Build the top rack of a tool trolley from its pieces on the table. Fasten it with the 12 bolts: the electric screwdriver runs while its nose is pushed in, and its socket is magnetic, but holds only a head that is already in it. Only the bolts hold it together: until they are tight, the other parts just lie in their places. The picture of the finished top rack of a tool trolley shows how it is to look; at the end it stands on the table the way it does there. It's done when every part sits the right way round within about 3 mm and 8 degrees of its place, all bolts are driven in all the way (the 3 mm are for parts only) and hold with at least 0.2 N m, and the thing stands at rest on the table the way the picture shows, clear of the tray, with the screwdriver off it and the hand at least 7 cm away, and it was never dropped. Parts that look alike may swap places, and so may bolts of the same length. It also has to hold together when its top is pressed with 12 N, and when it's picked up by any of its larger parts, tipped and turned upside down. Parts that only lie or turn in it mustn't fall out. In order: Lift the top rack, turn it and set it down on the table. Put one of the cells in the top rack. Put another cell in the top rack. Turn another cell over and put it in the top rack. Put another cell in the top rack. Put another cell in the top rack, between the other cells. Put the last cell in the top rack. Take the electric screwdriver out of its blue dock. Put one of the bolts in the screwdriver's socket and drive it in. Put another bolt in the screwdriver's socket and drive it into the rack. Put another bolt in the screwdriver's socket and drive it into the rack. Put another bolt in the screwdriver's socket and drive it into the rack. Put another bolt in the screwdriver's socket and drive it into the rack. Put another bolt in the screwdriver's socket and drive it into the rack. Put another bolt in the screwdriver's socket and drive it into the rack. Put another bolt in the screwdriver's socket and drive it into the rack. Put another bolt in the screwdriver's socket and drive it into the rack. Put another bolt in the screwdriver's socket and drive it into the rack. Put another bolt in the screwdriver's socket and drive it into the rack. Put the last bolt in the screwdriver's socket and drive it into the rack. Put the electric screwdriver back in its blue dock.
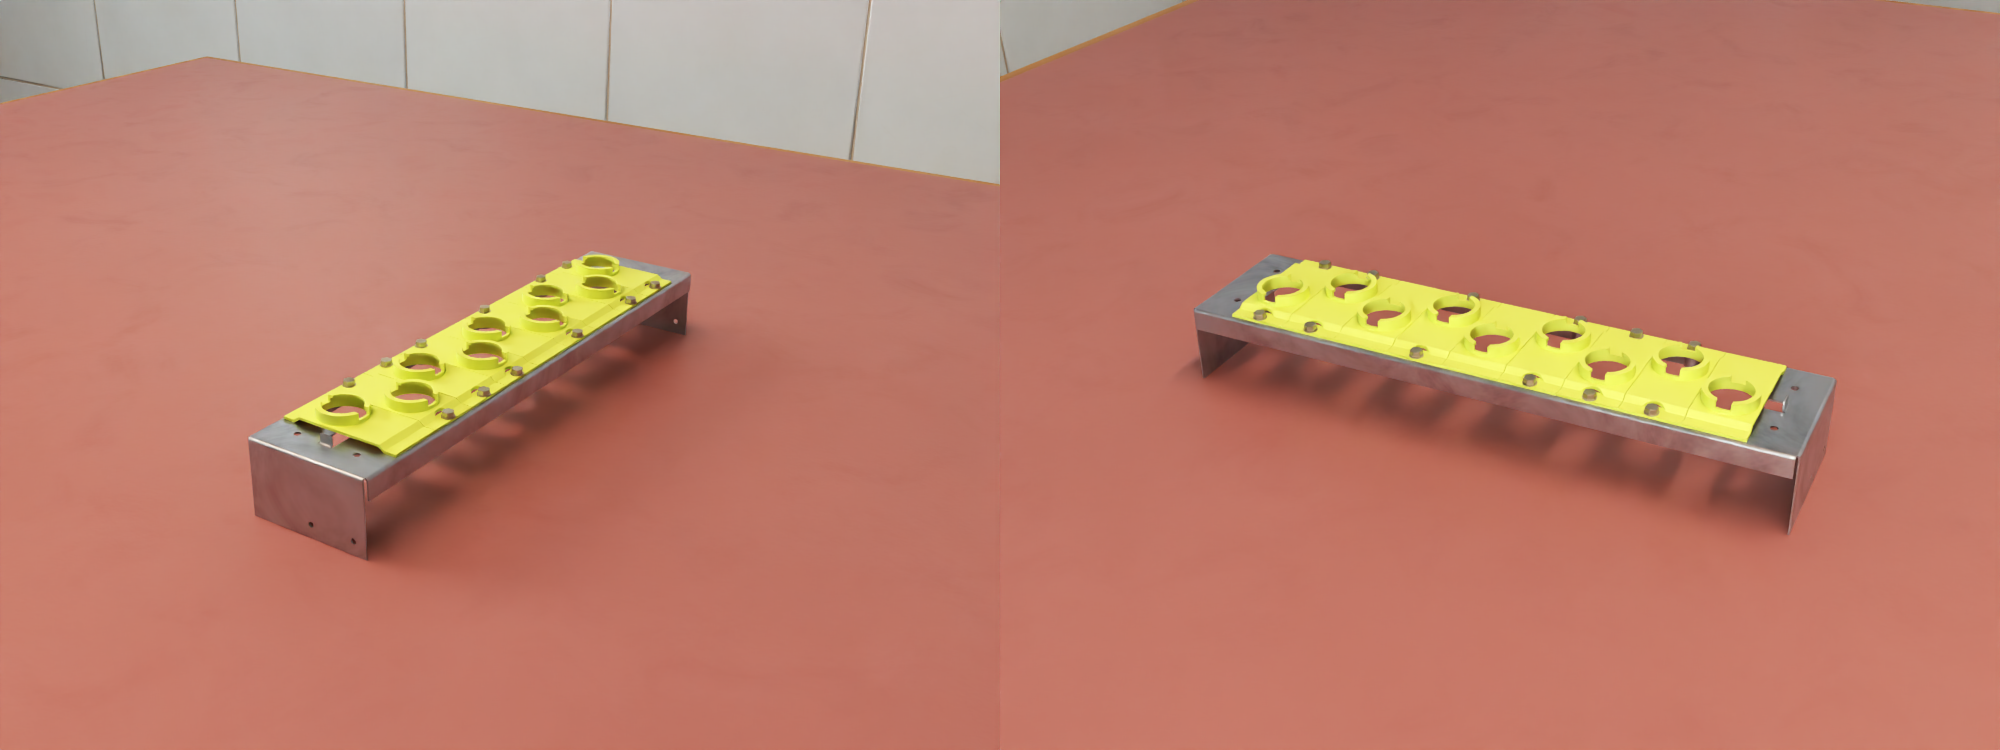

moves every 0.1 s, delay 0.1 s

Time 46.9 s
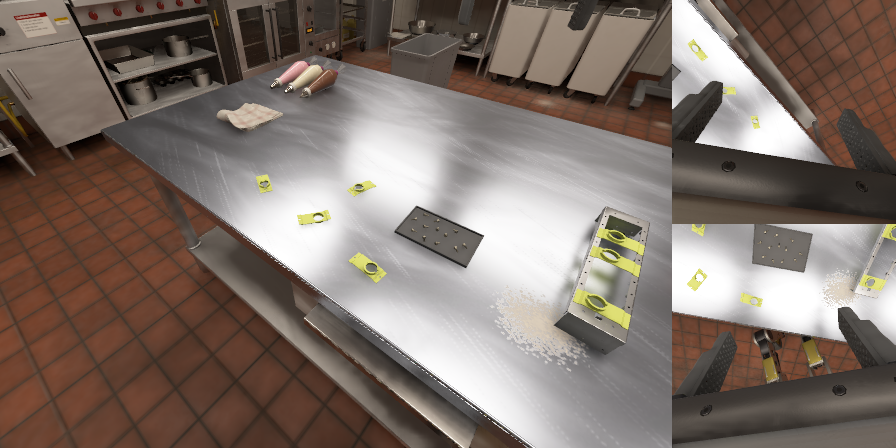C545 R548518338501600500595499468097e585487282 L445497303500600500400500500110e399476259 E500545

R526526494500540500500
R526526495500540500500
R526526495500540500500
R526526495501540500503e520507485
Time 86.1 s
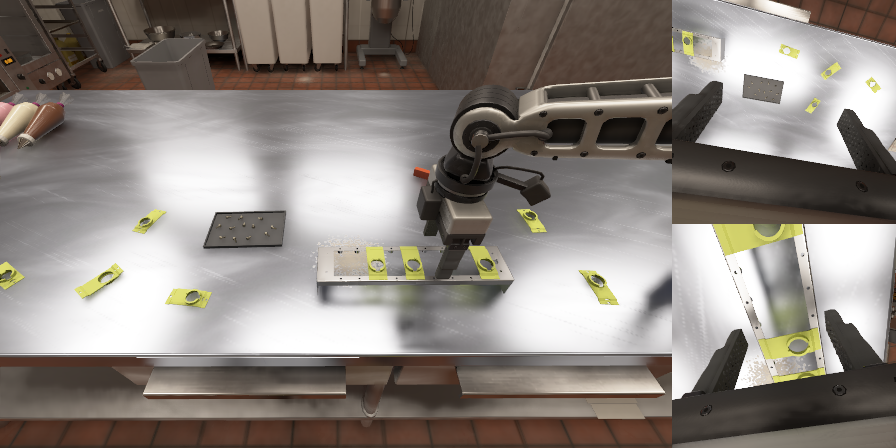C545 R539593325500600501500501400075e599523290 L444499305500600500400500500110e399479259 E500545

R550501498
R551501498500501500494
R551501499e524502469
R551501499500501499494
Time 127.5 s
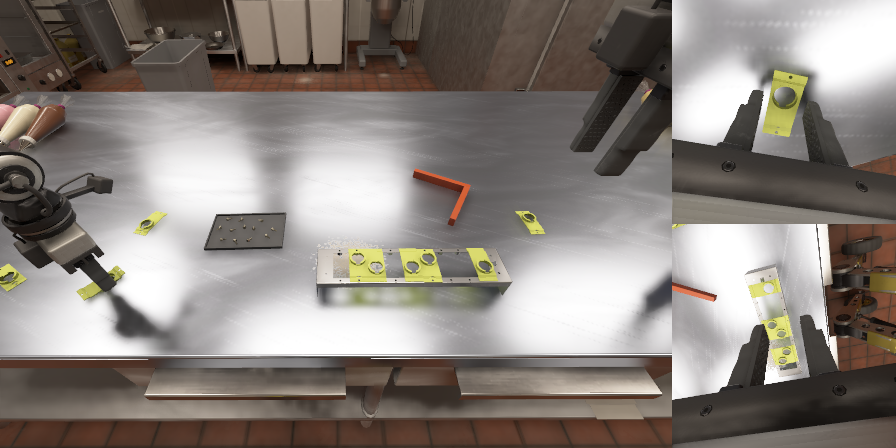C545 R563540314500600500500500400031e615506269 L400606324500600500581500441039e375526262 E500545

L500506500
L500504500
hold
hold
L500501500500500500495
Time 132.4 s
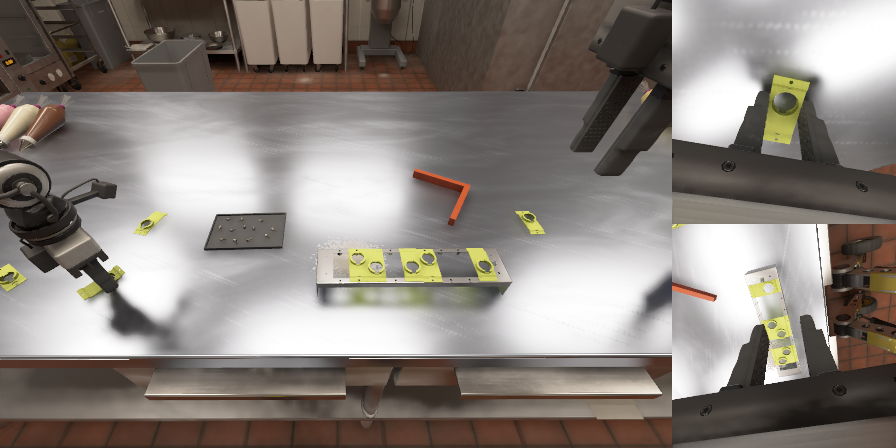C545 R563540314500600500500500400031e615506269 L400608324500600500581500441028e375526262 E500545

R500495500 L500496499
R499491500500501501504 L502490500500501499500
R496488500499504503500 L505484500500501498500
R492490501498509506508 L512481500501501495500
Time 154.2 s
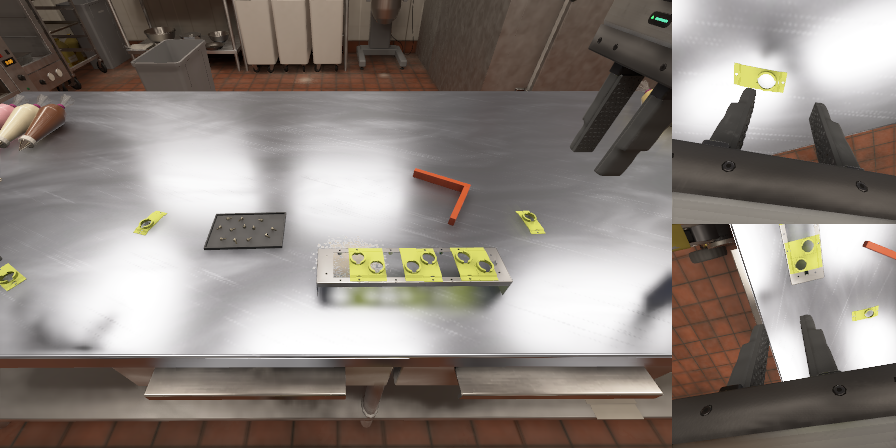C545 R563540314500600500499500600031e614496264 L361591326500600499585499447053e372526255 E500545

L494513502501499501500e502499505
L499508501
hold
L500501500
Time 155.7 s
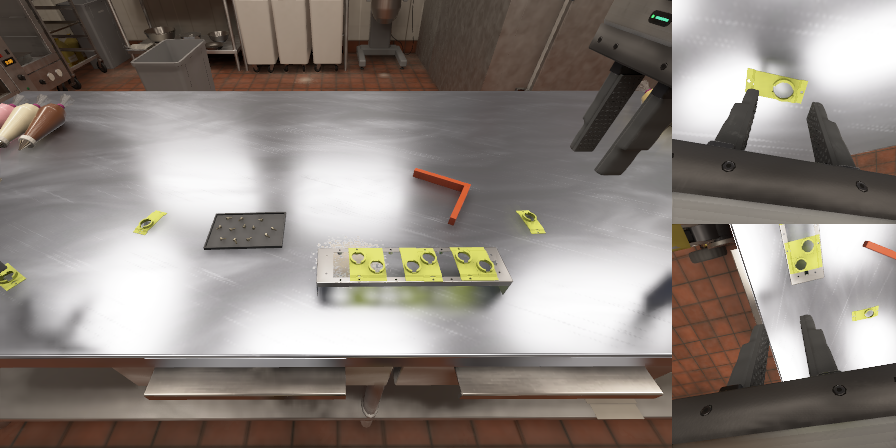C545 R562543313500600500499500600031e613500263 L356600324500600500586500450048e372529256 E500545

L500508500500500500495
L500513500
L500515500
L499513500
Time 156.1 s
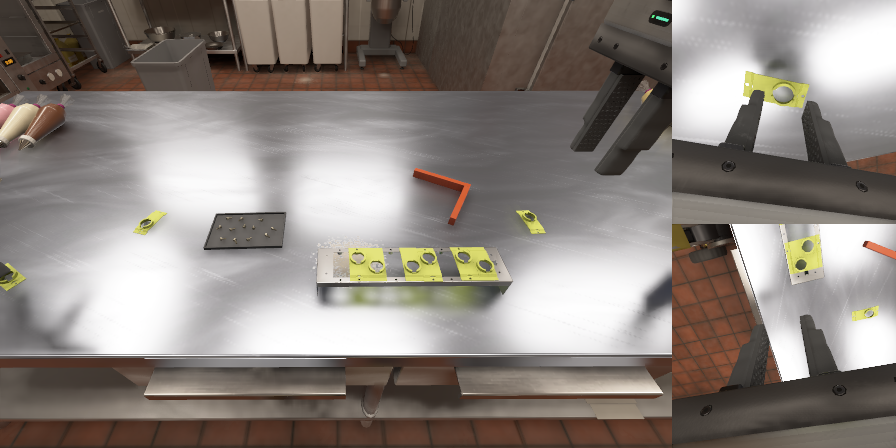C545 R562543313500600500499500600031e613500263 L356605324500600500586500450038e372530257 E500545

L499510500500499500500
L500508500
L500506500500500500503
L500504500
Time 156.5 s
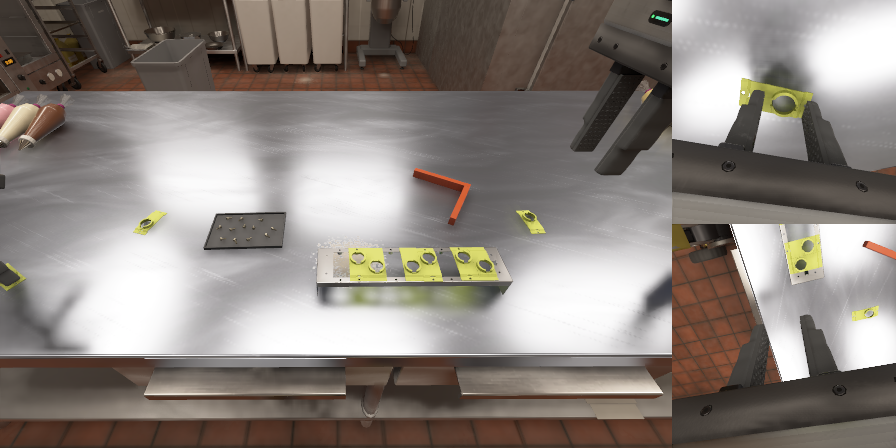C545 R562543313500600500499500600031e613500263 L356609324500600500587500450038e373531258 E500545

hold
L501501500500500500495
hold
hold
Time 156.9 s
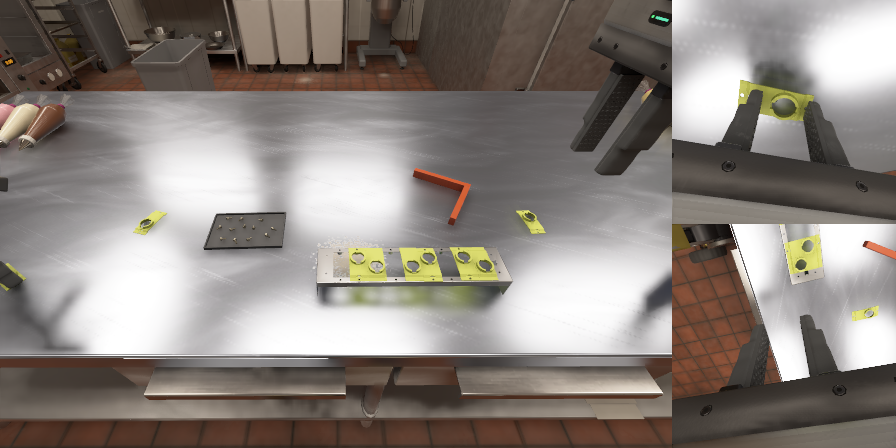C545 R562543313500600500499500600031e612500263 L356610324499600500587501450036e373531258 E500545

L500501500500500499495
hold
L500501500500500500495
hold
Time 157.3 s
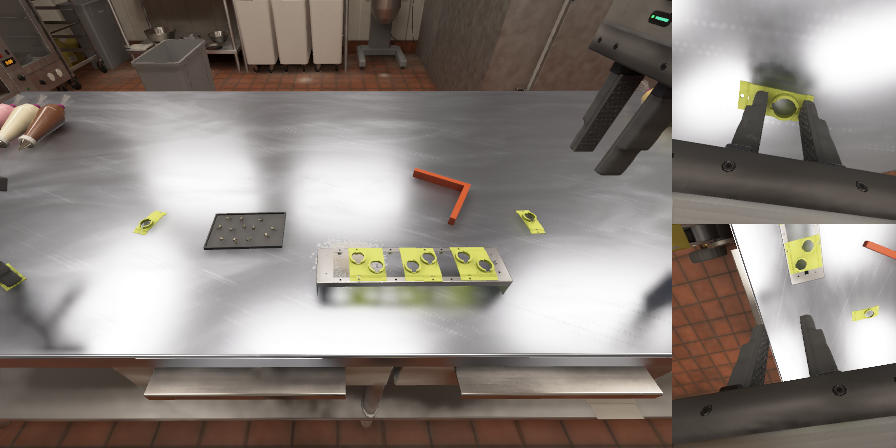C545 R562543313500600500499500600031e612500263 L356610324500600500587500450027e373531258 E500545

L500501500500500500495
hold
L500501500500500500495
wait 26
L500497500
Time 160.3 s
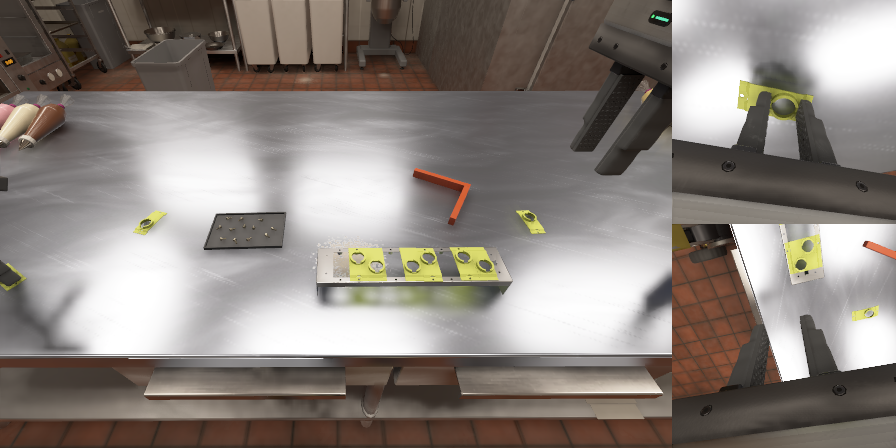C545 R562543313500600500499500600031e612500263 L356610324500600500587500450025e373531258 E500545

L500493500
L504487500500501500500
L510483500500502500500
L520483499500504500500
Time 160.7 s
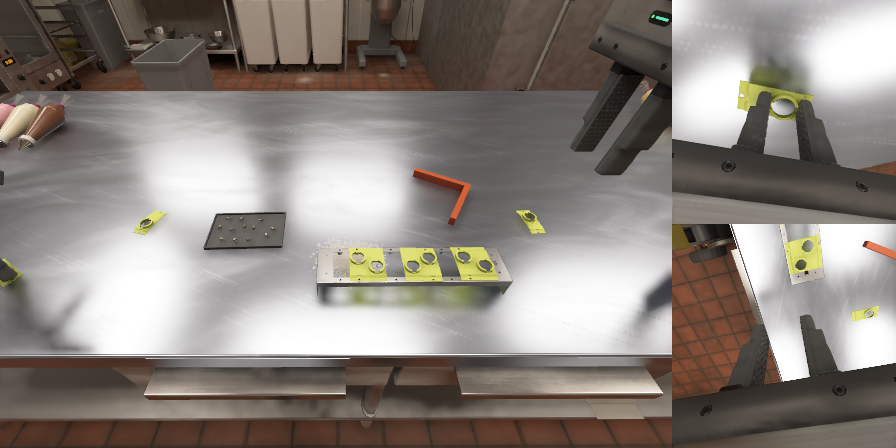C545 R562543313500600500499500600031e613500263 L357606324500600500586500449025e372531257 E500545

L531485499499507500500
L540490499499509500500
L547494499500510500500
L550496499500510499500
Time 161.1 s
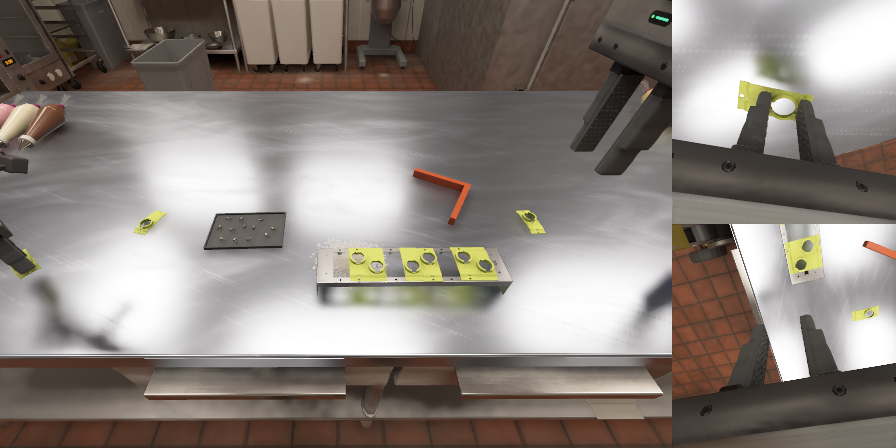C545 R562543313500600500499500600031e612500263 L375600324499600500579501438025e371529253 E500545

L550496500500510499500e503494507
L551497500500510500500
L551496499500511500500
L551497499499511499500
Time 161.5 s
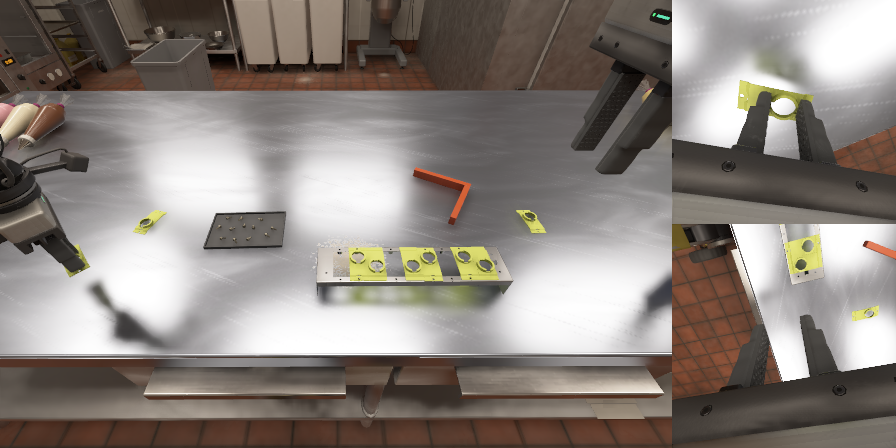C545 R562543313500600500499500600031e612499263 L395598324499600500569501428025e372527256 E500545

L551497499499510499500
L551496499500511500500
L551496498500511500500e513490524
L551496498500510499500
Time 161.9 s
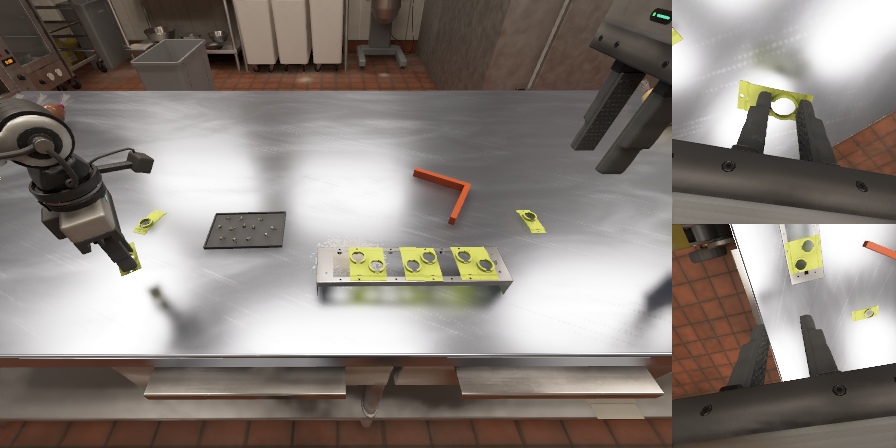C545 R562543313500600500499500600031e612499263 L417596323499600500556500417025e376525265 E500545

L551496499500510499500
L551497498500511499500
L551496499500511500500e526492529
L552495499500511500500
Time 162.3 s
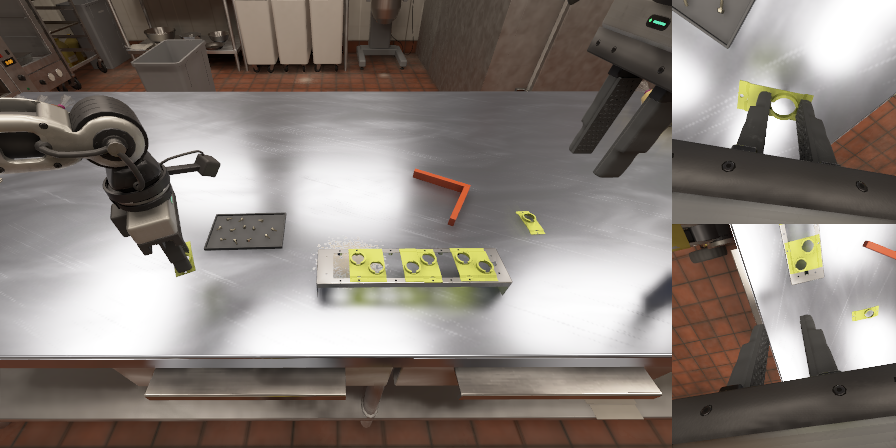C545 R563541314500600500499500600031e614497264 L442592324500600500542500409025e386519279 E500545

L552495500500510500500
L551496499500510499500
R500500500 L550497499500511499500
L550496499500511499500e538495523
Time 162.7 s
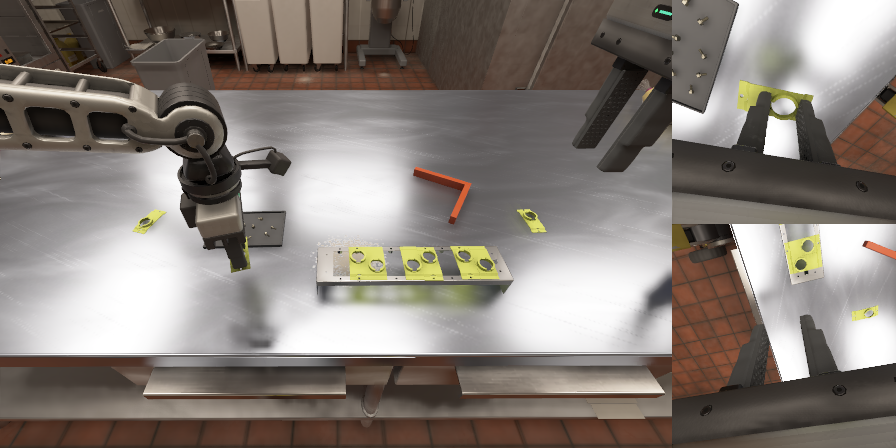C545 R562542313500600500499500600031e612499263 L466592322500600500525500403025e403518293 E500545

L551496499500511500500
L550496500501510500500
L548498499500510499500
L542500499500509499500
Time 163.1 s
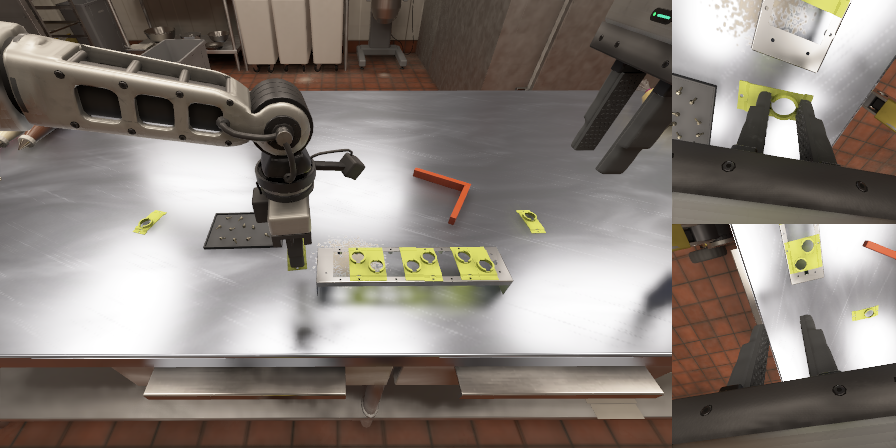C545 R562543313500600500499500600031e612499263 L485591322499600500511500401025e417518300 E500545

L535504500500507500500
L524507500501505500500
L513509500
L505508500500501499500
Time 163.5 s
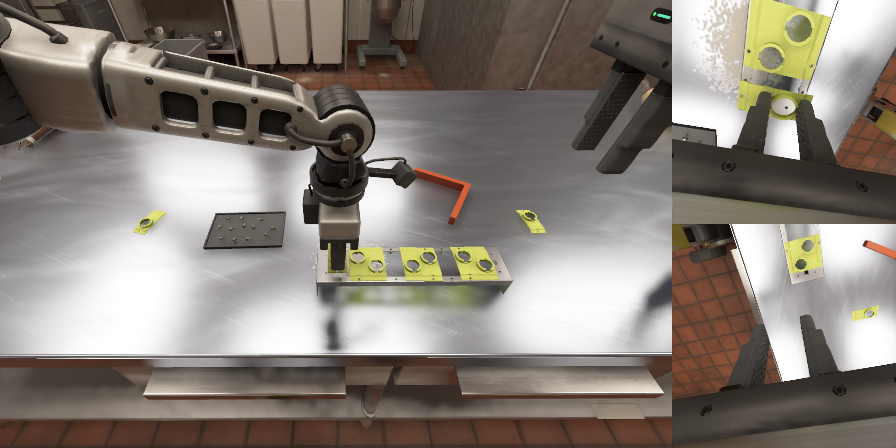C545 R562543313500600500499500600031e612499263 L499593322499600500501500400025e431520304 E500545

L501506501
L500503501
hold
hold
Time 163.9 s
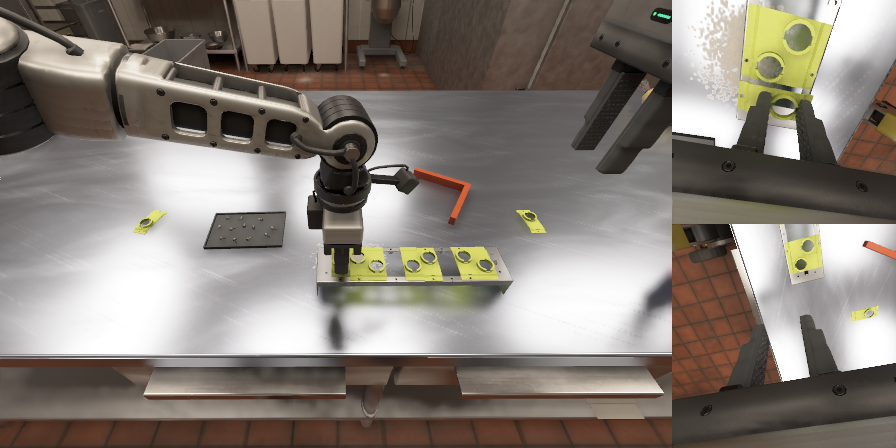C545 R562543313500600500499500600031e612499263 L500596322500600500501500400025e432522305 E500545

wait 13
L500501500
hold
L499503500
L499505501
L499506501
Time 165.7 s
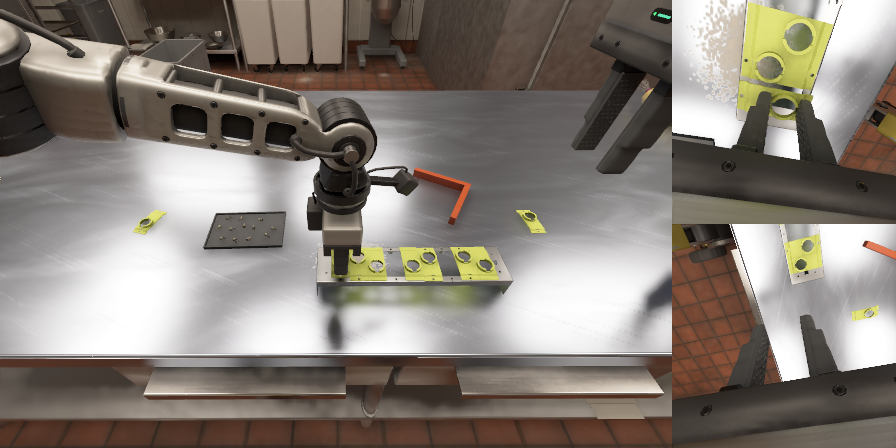C545 R562543313500600500499500600031e612499263 L500596322500600500501500400025e432522305 E500545

L499506500
L500504500
L500503500
L501502500
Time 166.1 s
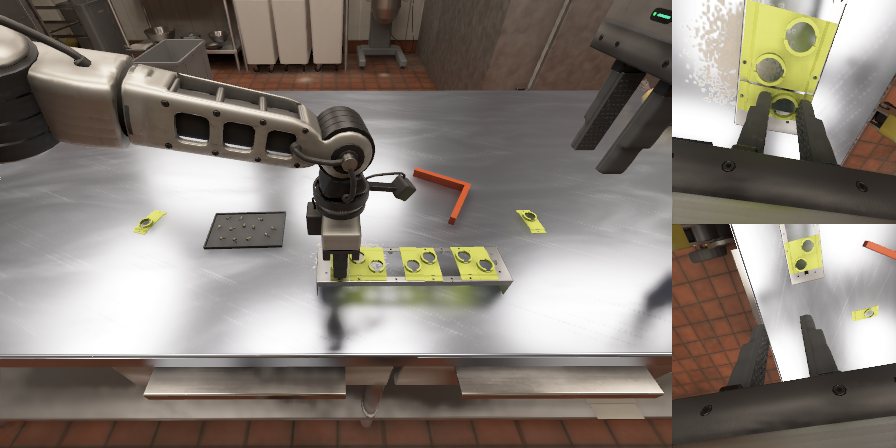C545 R562543313500600500499500600031e612499263 L499599322500600500500500400025e432523305 E500545

L502501500
L502500500
L502500500
hold
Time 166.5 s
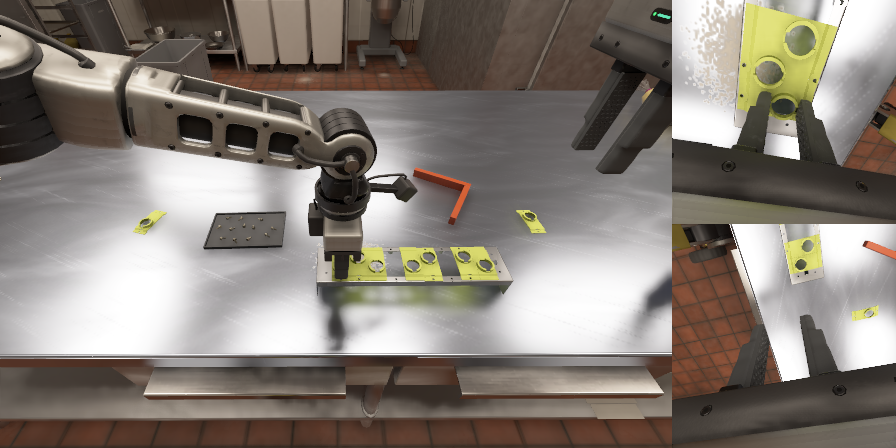C545 R562543313500600500499500600031e612499263 L500599322500600500501500400026e433523305 E500545

hold
hold
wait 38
L500499500500500500514
L500499500500500500506
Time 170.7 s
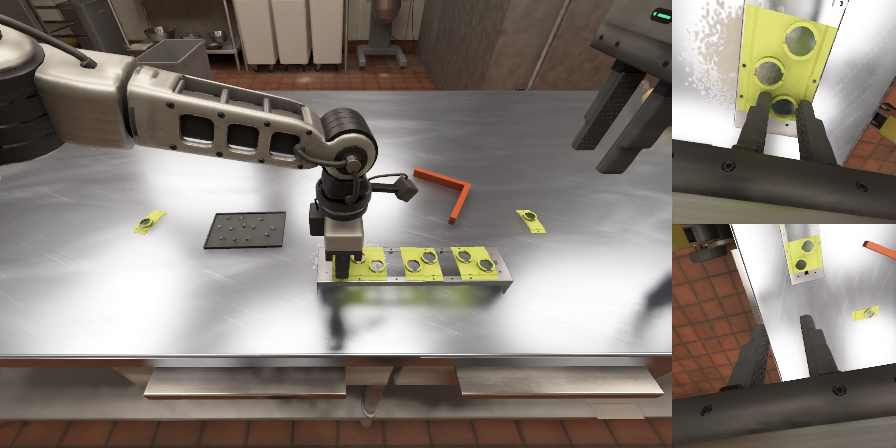C545 R562543313500600500499500600031e613499263 L500599322500600500501500400033e433523305 E500545

L500500500
hold
hold
L500496500
L499492501500499500505
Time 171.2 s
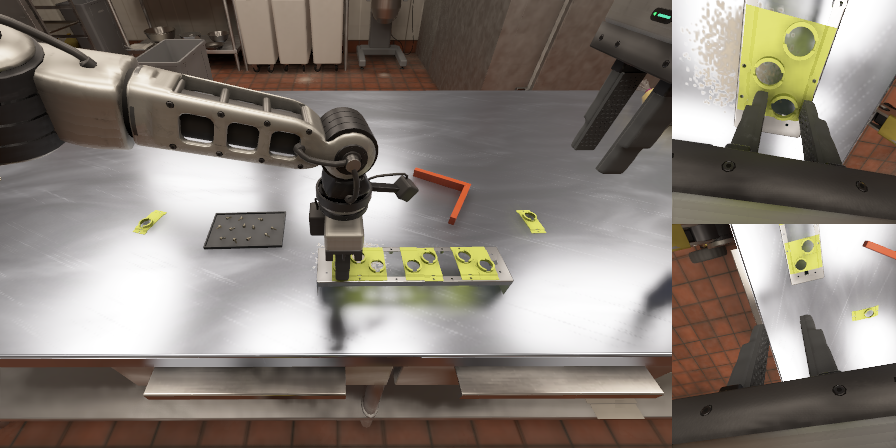C545 R562543313500600500499500600031e612499263 L500599322500600500501500400031e433523305 E500545

L494489503500495500500
L487488504500490500506
L477489508500481500500e480488495
L468491512500473500505
